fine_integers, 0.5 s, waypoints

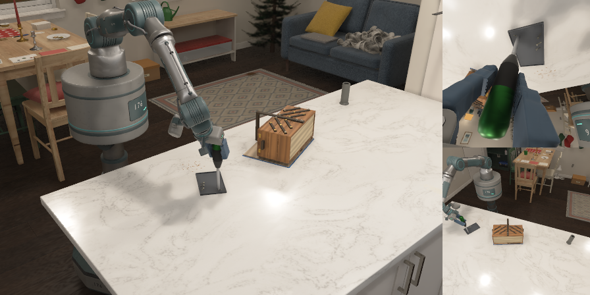R 602 -262 915, 1 55 -84, -100 2 0, 36. Base. Camera 1124 -1556 1674, -31 83 -47, 94 35 -1
60185,-26221,91463,-18762,19067,5608,3561,0,0,0

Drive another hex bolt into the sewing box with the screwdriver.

60356,-26644,91392,-21559,16523,6421,0,6,2,3
